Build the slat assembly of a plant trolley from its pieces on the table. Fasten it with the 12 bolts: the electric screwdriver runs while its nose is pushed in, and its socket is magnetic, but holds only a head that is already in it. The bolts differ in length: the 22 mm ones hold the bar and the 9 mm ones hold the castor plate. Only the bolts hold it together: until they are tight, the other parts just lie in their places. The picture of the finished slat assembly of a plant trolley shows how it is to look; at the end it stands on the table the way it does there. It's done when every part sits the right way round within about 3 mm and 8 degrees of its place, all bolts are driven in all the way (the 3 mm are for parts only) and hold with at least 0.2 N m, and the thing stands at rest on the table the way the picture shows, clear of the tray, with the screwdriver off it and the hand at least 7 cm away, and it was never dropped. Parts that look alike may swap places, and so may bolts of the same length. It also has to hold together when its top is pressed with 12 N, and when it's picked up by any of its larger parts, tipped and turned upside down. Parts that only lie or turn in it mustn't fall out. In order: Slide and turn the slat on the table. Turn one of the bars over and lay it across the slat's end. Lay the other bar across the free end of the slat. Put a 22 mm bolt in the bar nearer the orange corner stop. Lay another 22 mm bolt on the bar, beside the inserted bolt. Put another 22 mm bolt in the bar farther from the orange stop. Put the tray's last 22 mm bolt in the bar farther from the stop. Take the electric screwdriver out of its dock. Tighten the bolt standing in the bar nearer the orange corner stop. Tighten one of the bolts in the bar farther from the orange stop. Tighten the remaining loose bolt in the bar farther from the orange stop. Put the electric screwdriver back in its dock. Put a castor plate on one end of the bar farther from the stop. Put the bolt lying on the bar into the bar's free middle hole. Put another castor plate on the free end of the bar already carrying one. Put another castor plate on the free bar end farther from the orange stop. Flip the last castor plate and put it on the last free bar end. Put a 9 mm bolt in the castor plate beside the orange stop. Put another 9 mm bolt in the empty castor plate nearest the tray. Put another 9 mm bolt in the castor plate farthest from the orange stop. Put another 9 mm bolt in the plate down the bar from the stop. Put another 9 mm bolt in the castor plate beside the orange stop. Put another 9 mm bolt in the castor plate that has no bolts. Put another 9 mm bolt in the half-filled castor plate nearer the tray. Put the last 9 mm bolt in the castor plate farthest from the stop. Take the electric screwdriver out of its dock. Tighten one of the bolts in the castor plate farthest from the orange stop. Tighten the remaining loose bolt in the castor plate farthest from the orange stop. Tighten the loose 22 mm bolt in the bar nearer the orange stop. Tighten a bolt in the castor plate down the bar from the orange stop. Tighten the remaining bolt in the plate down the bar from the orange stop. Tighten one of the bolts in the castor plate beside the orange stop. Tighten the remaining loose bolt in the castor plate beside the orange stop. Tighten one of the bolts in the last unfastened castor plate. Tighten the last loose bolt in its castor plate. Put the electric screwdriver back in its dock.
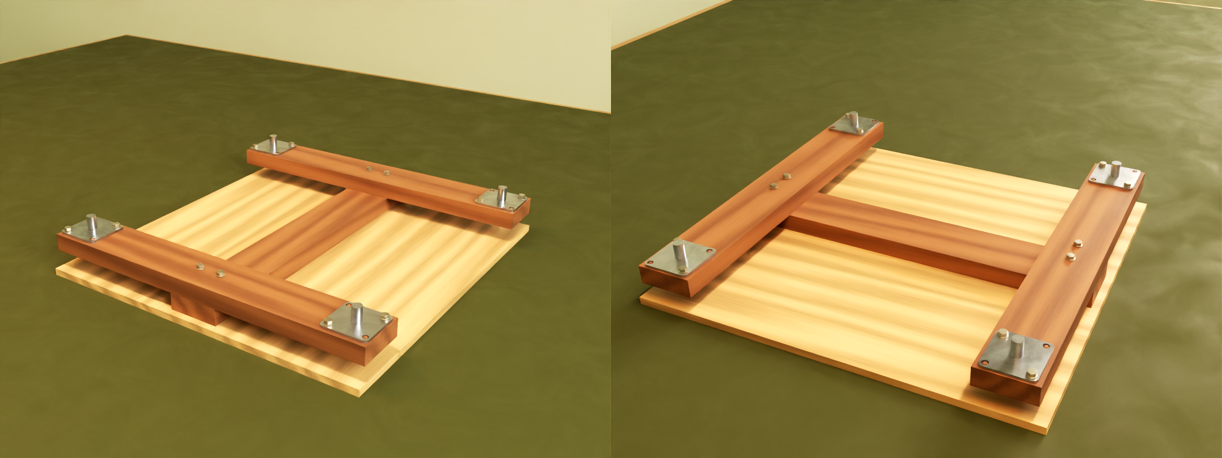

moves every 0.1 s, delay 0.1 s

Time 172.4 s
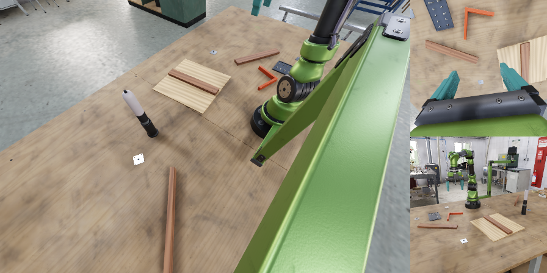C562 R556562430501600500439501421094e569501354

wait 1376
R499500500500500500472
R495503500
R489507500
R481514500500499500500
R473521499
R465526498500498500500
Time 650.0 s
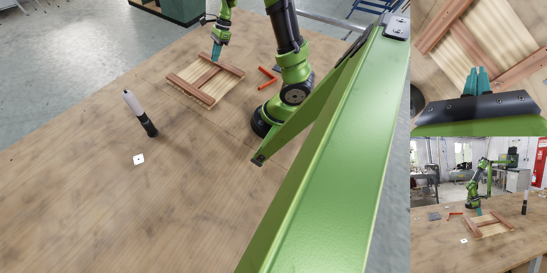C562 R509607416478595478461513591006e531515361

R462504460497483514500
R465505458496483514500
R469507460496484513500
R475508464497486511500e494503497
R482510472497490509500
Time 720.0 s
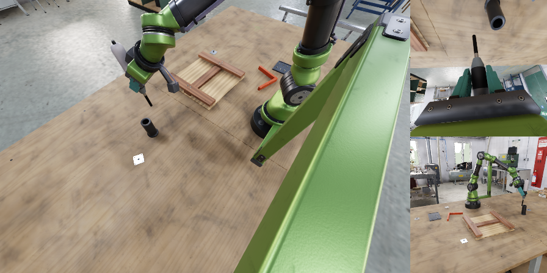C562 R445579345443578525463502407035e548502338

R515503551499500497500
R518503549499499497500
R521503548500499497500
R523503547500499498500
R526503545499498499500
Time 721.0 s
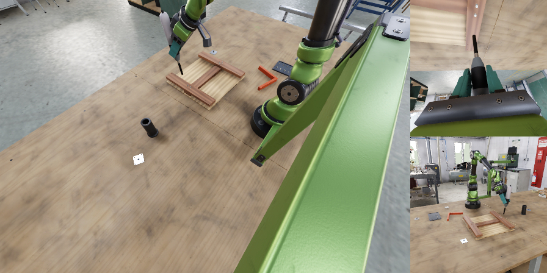C562 R470584396448583519466500406035e559501349

R538502537
R541504535500499502500
R543504532501498503500
R544503530501498503500
R544502527502499503500
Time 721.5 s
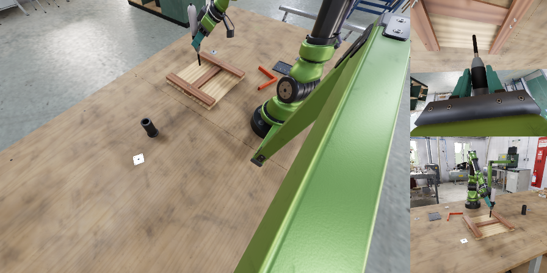C562 R491586416444581517468499405035e565501353

R545502525502499504500
R543503523503499504500
R541506521503500504500
R533508515502500503500
R524508510502500502500e502502509
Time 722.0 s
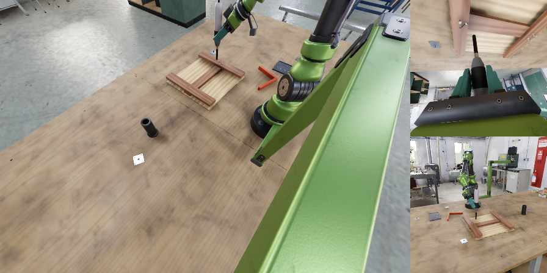C562 R515588430438576520470500405035e570501357

R513507506
R505506502
hold
R501500500
R500499500500500501500
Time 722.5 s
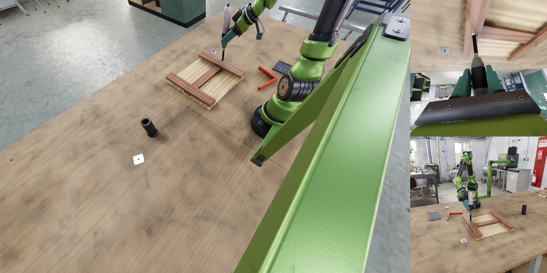C562 R522592433437575521470501405035e571502360

hold
hold
hold
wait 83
R500501500
R500502502
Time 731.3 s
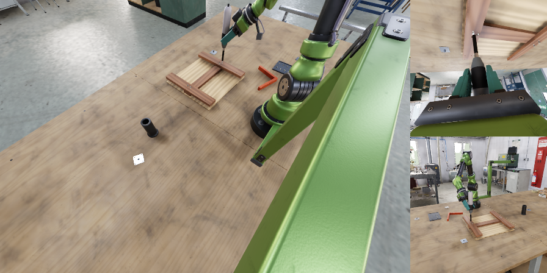C562 R522592433436574521470501405035e571502360

R500503502500499500500
R500503501
R500503500
R500502500
R500502500
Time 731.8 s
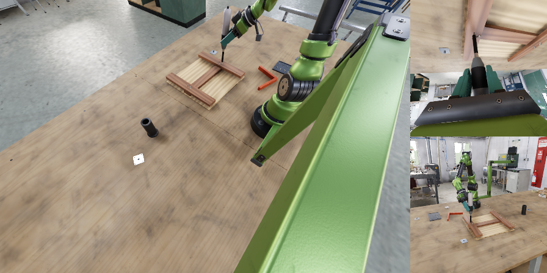C562 R522594433436574520471501404035e571503362

R501503500
R501504499
R501505499
R501506499
hold
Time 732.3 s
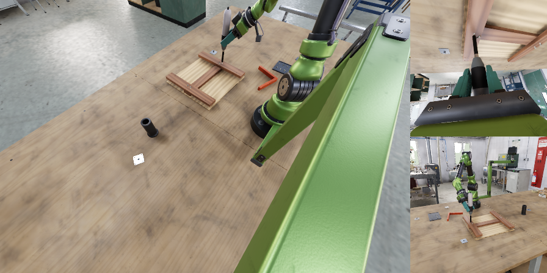C562 R522594433436574520470501404035e571503362

R500505499
hold
R498505499
R500505500
hold
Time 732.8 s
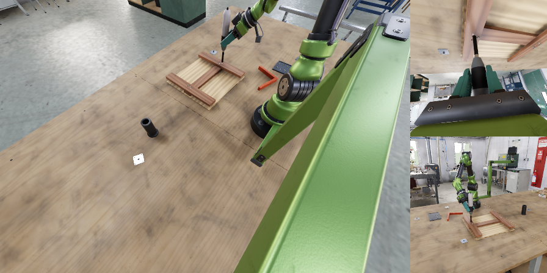C562 R522595433435574520471500404035e571503363

R502505500
hold
hold
R500505499
R500503499
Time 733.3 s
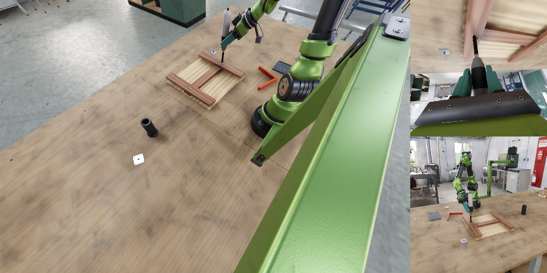C562 R522595433436574520470501404035e571503363

hold
hold
R500504500
hold
hold
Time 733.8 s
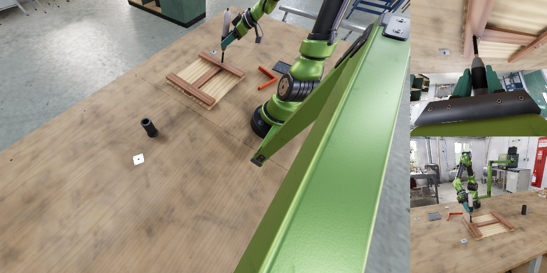C562 R522595433436574520471501404035e571503363

R500504499
hold
hold
hold
R501503499
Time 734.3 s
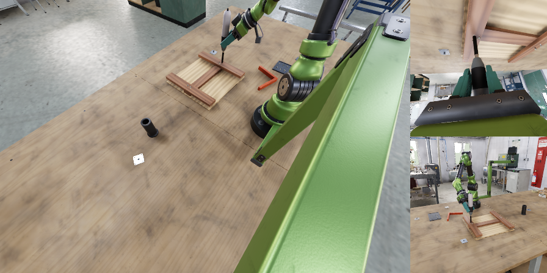C562 R522595433436574521470501404035e571503363

hold
hold
hold
hold
hold
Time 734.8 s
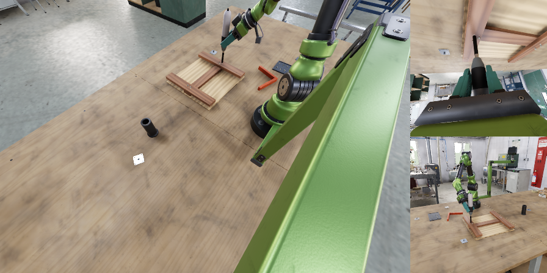C562 R522595433436574521470501404035e571503363

hold
R501504500
hold
hold
hold
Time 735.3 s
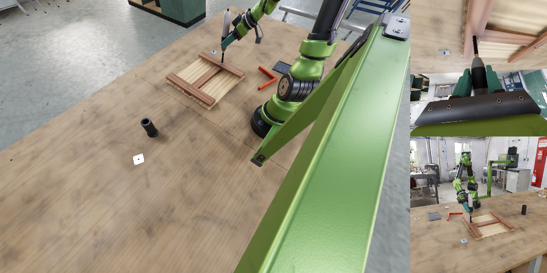C562 R522595433436574520471501404035e571503363

hold
hold
hold
R500504500
hold
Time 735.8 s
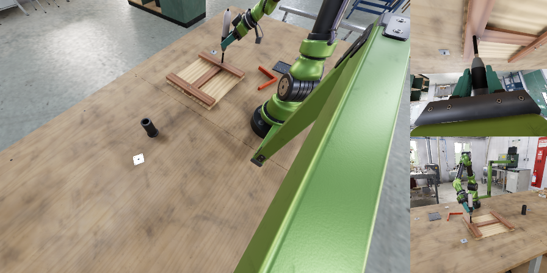C562 R522596433436574520471501404035e571503363

hold
hold
R501503499
hold
hold
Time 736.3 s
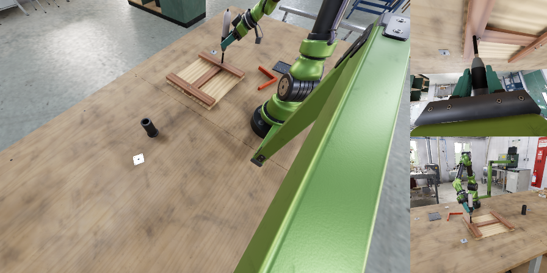C562 R522596433436574520471501404034e571503363

hold
R500504500
hold
hold
hold
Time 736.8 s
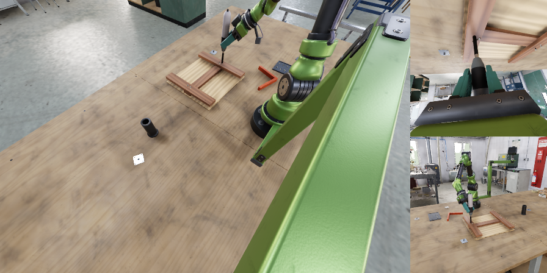C562 R522596433436574520471501404034e571503363

hold
hold
hold
hold
hold
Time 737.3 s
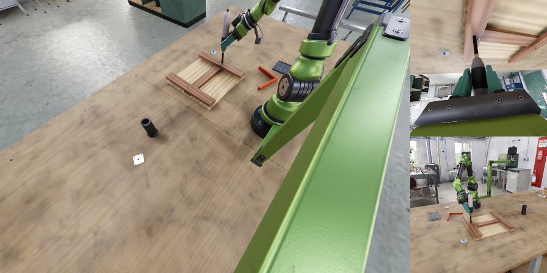C562 R522596433436574520471501404034e571503363

hold
hold
hold
hold
hold
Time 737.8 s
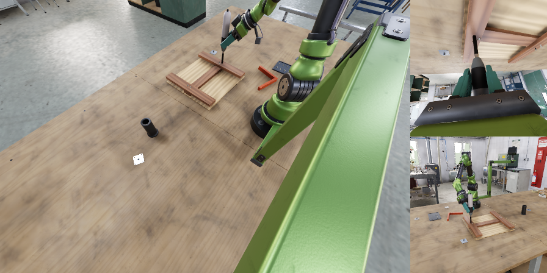C562 R522596433436574520471501404034e571503363

hold
R500503499
hold
R500504500
hold
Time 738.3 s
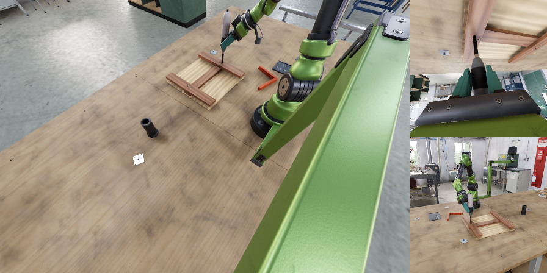C562 R522596433436574520471501404034e571503363

hold
R501503499
hold
hold
hold
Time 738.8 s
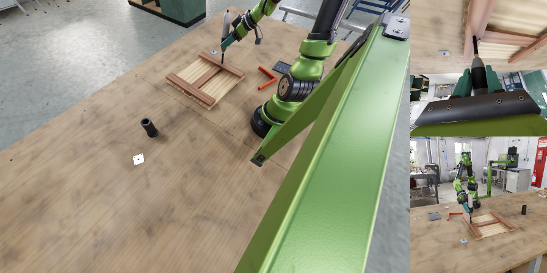C562 R522597433436574520471501404033e571503364

R499502501500501500490
R500502501500501500490
R500502500501501500490
hold
hold
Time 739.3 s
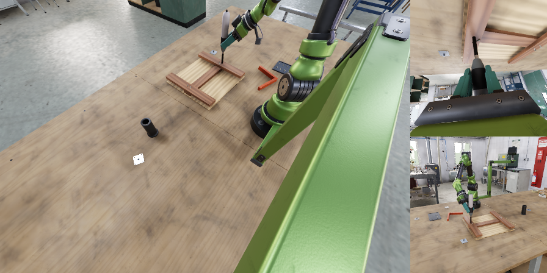C562 R522597433436574520470500404032e571503364

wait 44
R499502501
R499500501
R499499501500500499500
R498498501500500497500
R495499502499500495500
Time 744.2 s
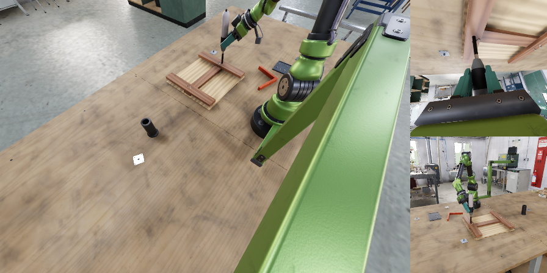C562 R522596433437575520470500404032e571503363

R492499503497500491500
R489500504497500489500
R488500504497500488500
R488501504497500488500
R488502504497501488500
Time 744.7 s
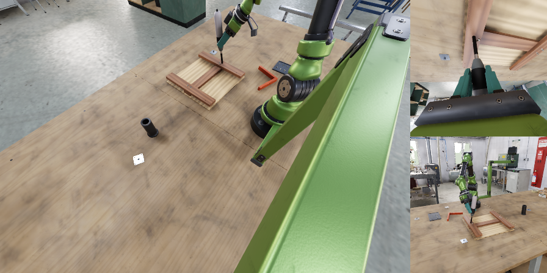C562 R518597434452587515471500404032e566504364

R488502504497501488500
R489503505497500488500
R490503505497500489500
R493503503497500491500
R495501501498500494500
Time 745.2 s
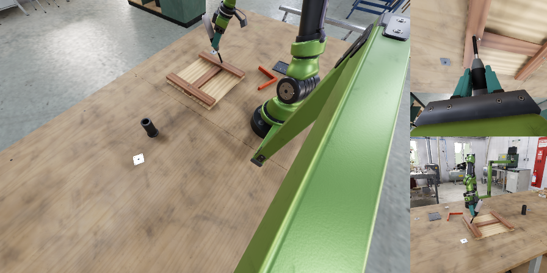C562 R512599437475597509470501405032e556508369

R498496501499499498500
R500491500500498503500
R503488499501497509500
R508488499502495515500
R511487499504493522500
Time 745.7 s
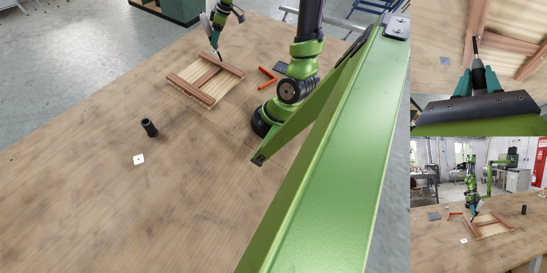C562 R511596437475597507473500404032e556508370

R513487498505492525500
R513490498506493523500
R510494499506495518500
R506498499504497512500
R503499499502498506500
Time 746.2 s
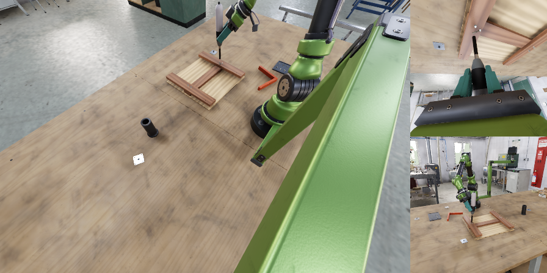C562 R517591436439578509485500401032e570505367

hold
hold
hold
R501499501
hold
hold
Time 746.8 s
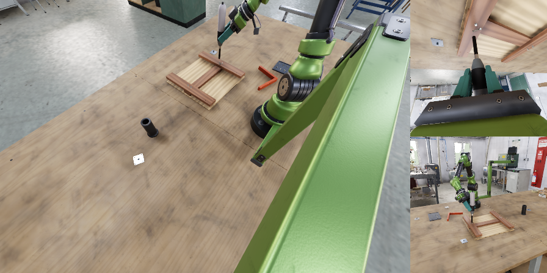C562 R518591436434575509487501401032e571505368

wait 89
R499499499
R497497498
R494495495
R487494489
R479494483500500499500
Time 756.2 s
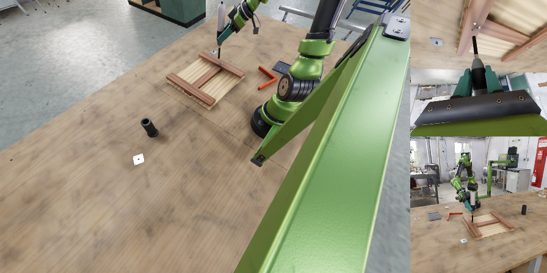C562 R517591435435575510487501401032e571505367

R472495476
R467496471499499499500
R465498468
R464498466500500499500
R465498464
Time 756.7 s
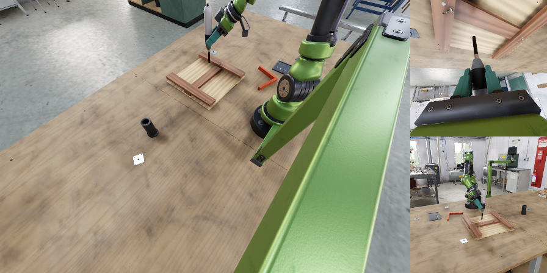C562 R501589421436576509488501401032e567502359

R467499461500500501500
R470498459
R472497459500500502500
R477499461
R482502465
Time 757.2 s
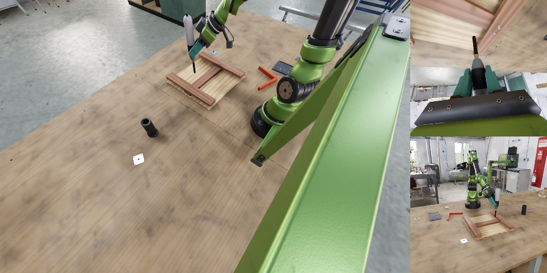C562 R483588400436576509487501401032e565500349

R487504474500499502500
R491505483
R496505491
R498504497
hold
